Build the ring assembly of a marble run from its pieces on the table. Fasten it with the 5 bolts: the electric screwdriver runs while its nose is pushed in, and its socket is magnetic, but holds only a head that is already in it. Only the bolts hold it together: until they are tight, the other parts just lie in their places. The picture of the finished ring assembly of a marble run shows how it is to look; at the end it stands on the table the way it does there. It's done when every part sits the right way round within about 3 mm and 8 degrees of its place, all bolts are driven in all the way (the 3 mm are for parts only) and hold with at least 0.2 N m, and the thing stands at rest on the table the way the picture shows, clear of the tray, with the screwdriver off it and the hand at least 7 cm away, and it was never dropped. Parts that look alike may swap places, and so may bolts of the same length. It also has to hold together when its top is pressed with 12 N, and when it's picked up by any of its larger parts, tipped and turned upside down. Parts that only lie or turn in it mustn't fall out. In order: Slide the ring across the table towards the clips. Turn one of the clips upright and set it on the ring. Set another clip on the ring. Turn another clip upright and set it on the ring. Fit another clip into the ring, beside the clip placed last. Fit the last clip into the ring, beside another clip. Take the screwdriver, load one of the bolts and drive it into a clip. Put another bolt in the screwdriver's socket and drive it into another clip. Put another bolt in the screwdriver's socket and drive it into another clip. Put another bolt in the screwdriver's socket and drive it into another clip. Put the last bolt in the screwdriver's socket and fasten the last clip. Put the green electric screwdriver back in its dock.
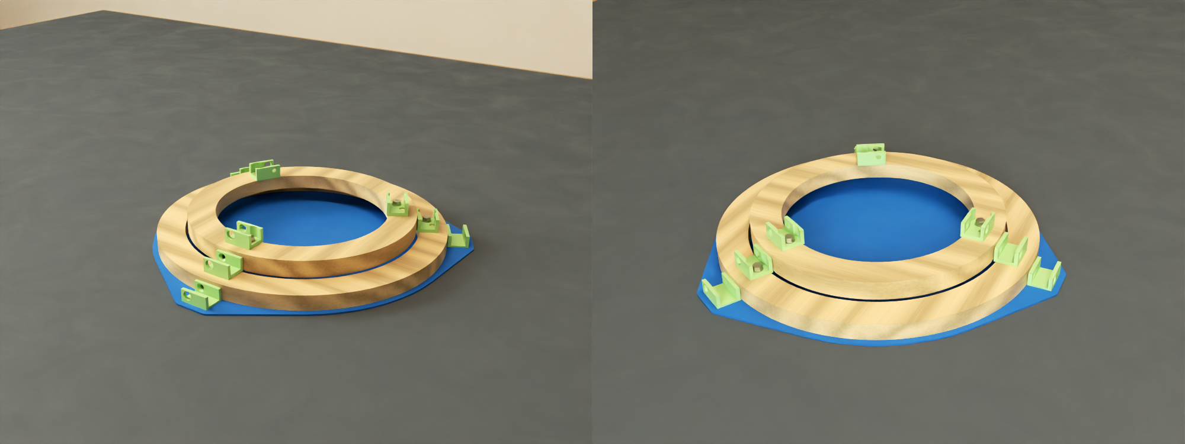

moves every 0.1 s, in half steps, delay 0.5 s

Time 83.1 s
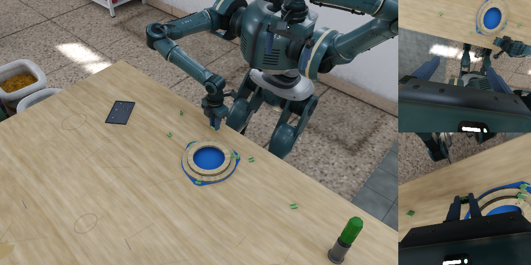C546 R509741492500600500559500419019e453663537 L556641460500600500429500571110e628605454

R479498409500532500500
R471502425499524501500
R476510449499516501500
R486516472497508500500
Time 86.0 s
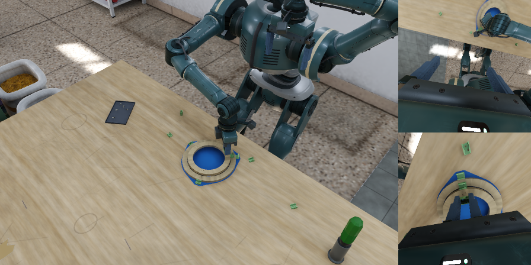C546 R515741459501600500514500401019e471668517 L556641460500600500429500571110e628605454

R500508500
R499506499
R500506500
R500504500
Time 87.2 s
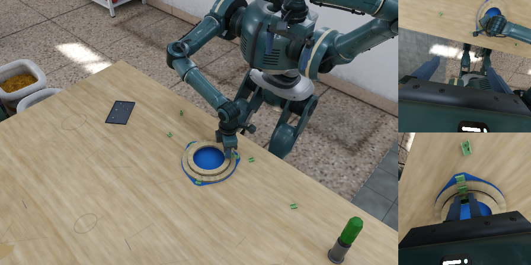C546 R515746459501600500513500401019e472671517 L556641460500600500429500571110e628605454

hold
hold
hold
hold
hold
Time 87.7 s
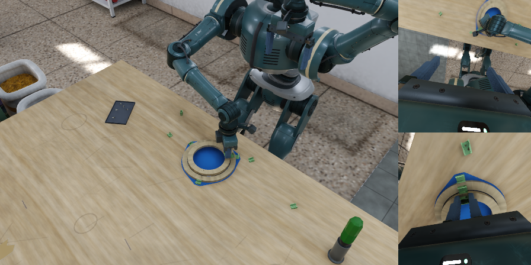C546 R515746459501600500513500401019e471671517 L556641460500600500429500571110e628605454

R500500500500500500514
R501500499500500500511
hold
hold
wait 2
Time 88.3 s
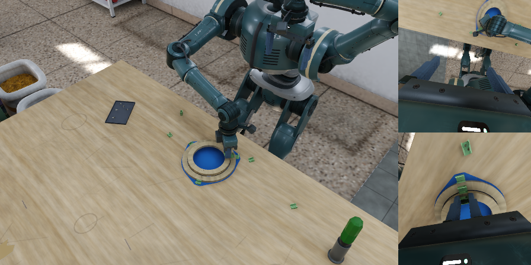C546 R515746459501600500513500401023e471671517 L556641460500600500429500571110e628605454

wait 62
R499496499
R497488500
R496474501500504500500
R493458507500510500500
R485440510500522500500
R474426515500534500504
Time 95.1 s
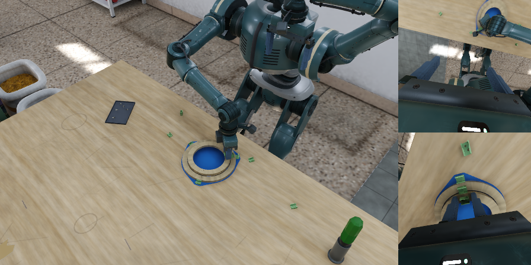C546 R515745459501600500513500401030e472671517 L556641460500600500429500571110e628605454

R463424522503548500500
R453432528501562499500
R446456532500574500500
R438478536500582500500
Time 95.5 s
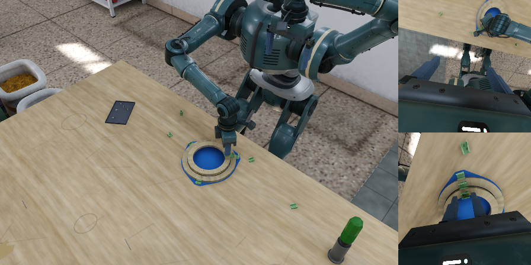C546 R513737460501600499505499400030e469666519 L556641460500600500429500571110e628605454

R437492537500586500500
R434498537500588500503
R435500539503590500500
R435502541503590500497
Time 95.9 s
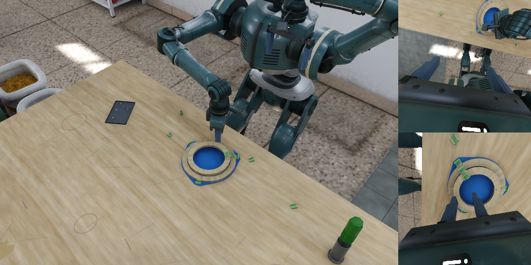C546 R504724466501600499464500407034e461658527 L556641460500600500429500571110e628605454

R437500540500590500500e471490555
R434500540500590500500
R434500540500590500500
R434504540500590500500
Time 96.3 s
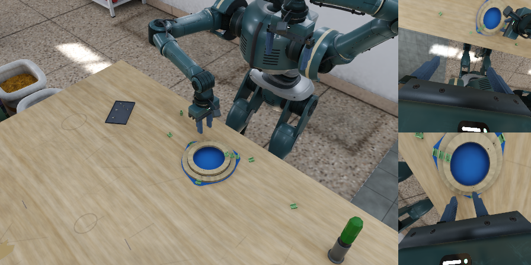C546 R491723474500600499415500447037e453657538 L556641460500600500429500571110e628605454

R437508537500586500500
R441520536501582501500
R447544531501574501500e489514536
R454566527500562500500
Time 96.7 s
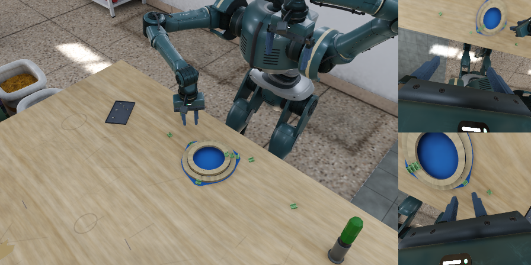C546 R477723482500600499400500509033e447655550 L556641460500600500429500571110e628605454

R463580522500550500500
R473578518500536500500
R482564513500524500500
R490544506500512500500
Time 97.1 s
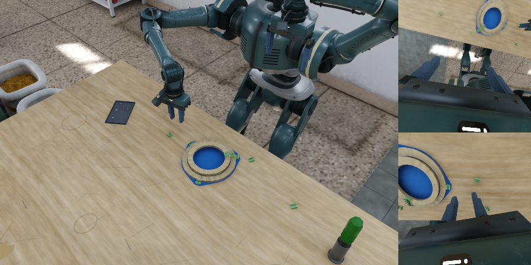C546 R465727490499600500422500563033e444657560 L556641460500600500429500571110e628605454

R496526501
R500514500
R501506499
R501502499500500500500
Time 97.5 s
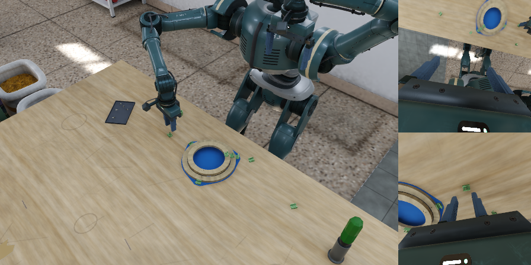C546 R459743493500600500443500583033e443665563 L556641460500600500429500571110e628605454

hold
hold
hold
hold
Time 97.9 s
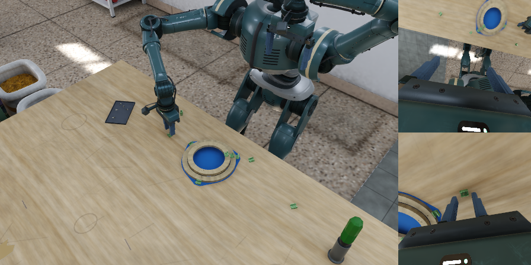C546 R459747494500600500445500583033e443666563 L556641460500600500429500571110e628605454

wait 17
R500504500
R500510500
R500512500500498500500
R500512500
R499512501500498500500
R499512501500498500500
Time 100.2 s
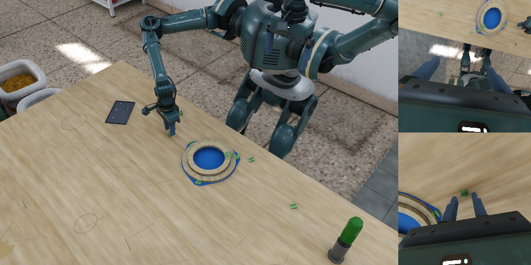C546 R459747493500600500445500584033e443667563 L556641460500600500429500571110e628605454

R499510499
R499510499
R500508500
R501506501500498500500
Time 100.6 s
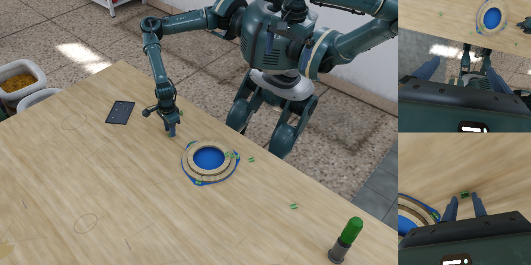C546 R459749494500600500444500583033e443668562 L556641460500600500429500571110e628605454

R500504500
R500506500
R500506500
hold
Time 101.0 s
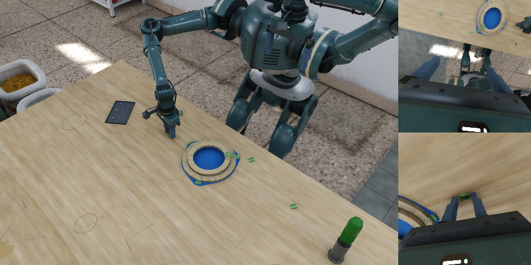C546 R458751493500600500444500583033e444669562 L556641460500600500429500571110e628605454

R500500500
hold
hold
hold
hold
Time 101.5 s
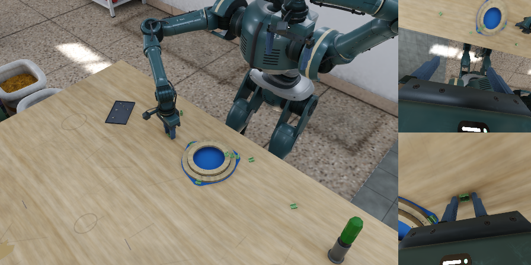C546 R458752493500600500443500582033e444669562 L556641460500600500429500571110e628605454

hold
hold
hold
R501498501500500500467
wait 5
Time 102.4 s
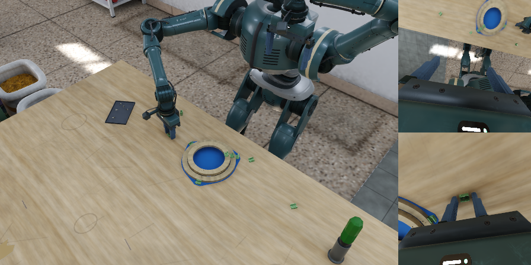C546 R458752493500600500443500582032e444669562 L556641460500600500429500571110e628605454

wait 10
R499494499
R500486497500498500500
R504474496500494500500
R513464491500480500500
R524454482500460500500
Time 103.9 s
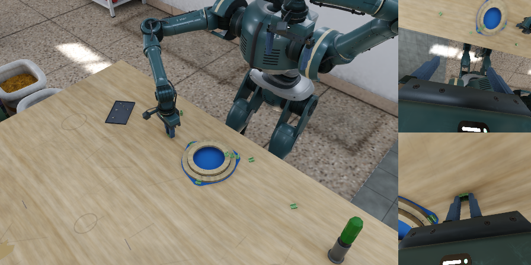C546 R459752494500600500443500582019e444669562 L556641460500600500429500571110e628605454

R537454470500438500500
R548458463500422500500
R554468458500412500500
R555482457500408500500
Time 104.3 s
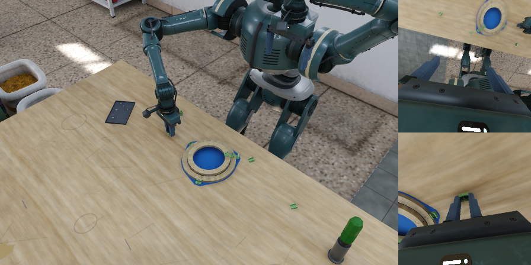C546 R460747493500600500438500578019e443667562 L556641460500600500429500571110e628605454

R555492457500408500500e520494445
R555494457500408500500
R554494458499410499500
R549498462499418499500
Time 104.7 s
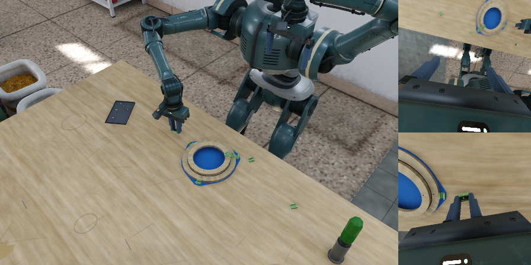C546 R469738486500600500407500536019e445664554 L556641460500600500429500571110e628605454

R539504468500434500500
R527512479500456500500
R515516490500476500500
R506516498
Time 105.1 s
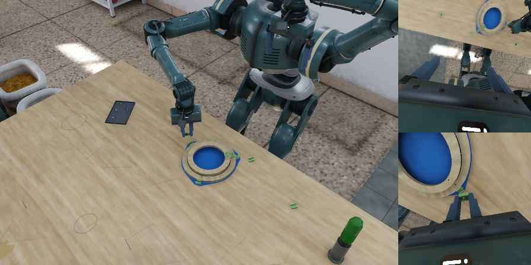C546 R480737477500600500404500471019e450663543 L556641460500600500429500571110e628604454

R501512499
hold
hold
hold
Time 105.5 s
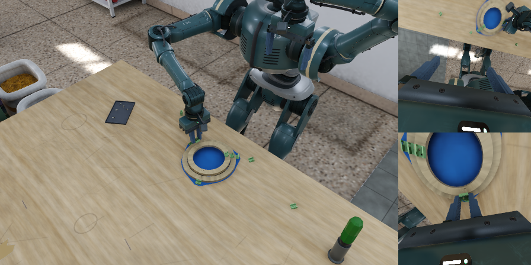C546 R486739472500600500420500440019e454665536 L556641460500600500429500571110e628604454

hold
hold
hold
hold
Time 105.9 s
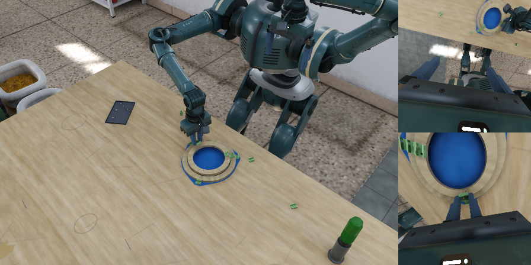C546 R486740472500600500421500439019e454666536 L556641460500600500429500571110e628604454

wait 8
R500506500
R500510500
R501512499
R501512499
R501512499
R501512499
R501510499
R500508500
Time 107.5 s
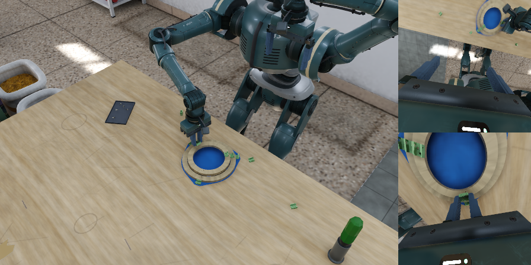C546 R486742472500600500421500439019e454666536 L556641460500600500429500571110e628604454

R500506500
R500506500
R500506500
hold
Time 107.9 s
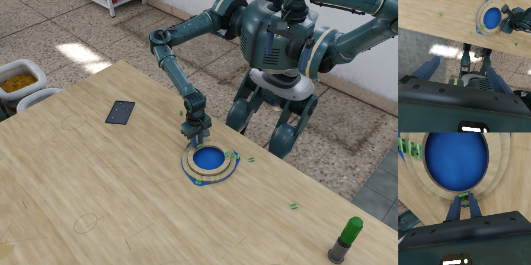C546 R487744471500600500421500439019e455668535 L556641460500600500429500571110e628604454

R500506500
R500508500
R500510500
R500512500
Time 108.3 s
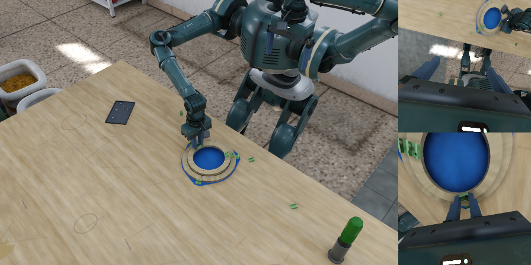C546 R487745471500600500421500439019e455669535 L556641460500600500429500571110e628604454

R500500500
hold
hold
hold
hold
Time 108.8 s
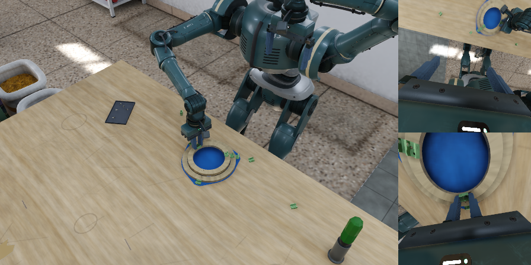C546 R487746471500600500421500439019e455669535 L556641460500600500429500571110e628604454

hold
hold
hold
R500500500500500500515
R500500500500500500510
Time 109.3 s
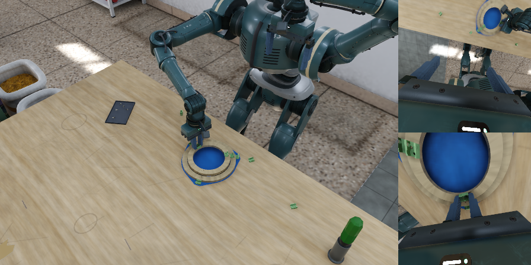C546 R487746471500600500421500439019e455669535 L556641460500600500429500571110e628605454

hold
hold
hold
hold
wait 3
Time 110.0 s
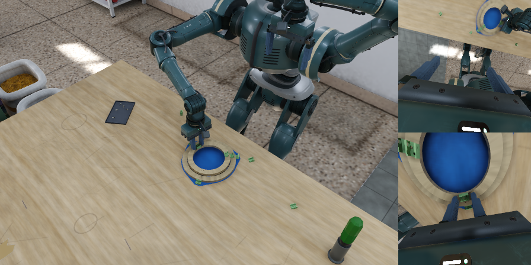C546 R487746471500600500421500439029e455669535 L556641460500600500429500571110e628604454

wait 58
R500498500
R500494500
R499484501
R498470504500504500500
R496450511501512501500
R493428519503522503500
R487422530507536505500
R482424543510550505500
R480442555514564504500
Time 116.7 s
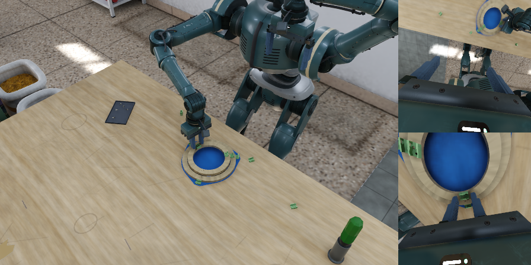C546 R486742472500600500420500440029e454667536 L556641460500600500429500571110e628604454

R478464565515576502500
R476484572518582500500
R476494575520586498500e480490553
R476498575520588496500
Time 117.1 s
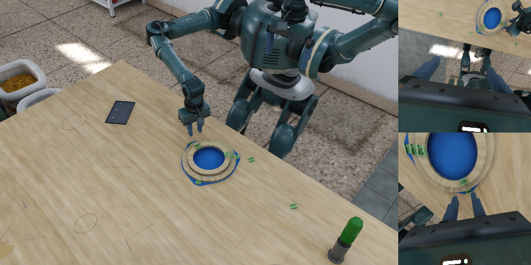C546 R484727478498600504408500462029e451658541 L556641460500600500429500571110e628605454

R477500574519590494500
R476500572518590490500
R477500571515588487500
R479502570512588487500
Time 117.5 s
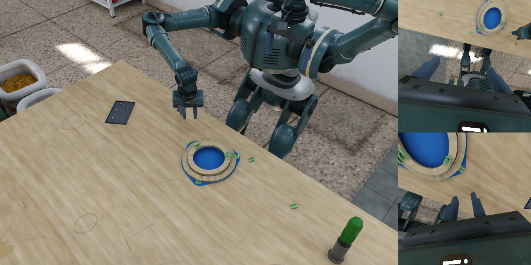C546 R479722492503599516402500518029e447655551 L556641460500600500429500571110e628605454

R479506567511586485500e494508607
R479522561508580485500 Le500496500
R481544551505570485500e509524594
R485568543504558486500
